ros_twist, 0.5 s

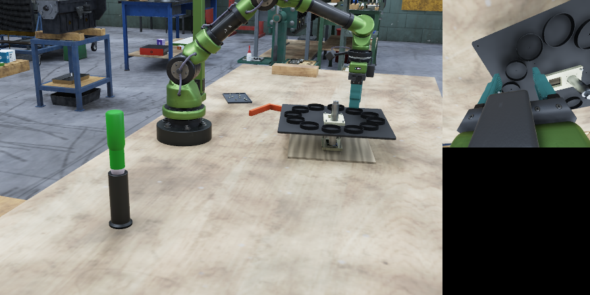R 493 162 122, 0 0 -100, 0 -100 0, 68. Camera 563 -1418 504, -28 90 -33, 95 30 1

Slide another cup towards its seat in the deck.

twist: {linear: {x: 0.001, y: 0.000, z: -0.031}, angular: {x: 0.00, y: 0.00, z: 0.00}}
gripper: {position: 0.068}
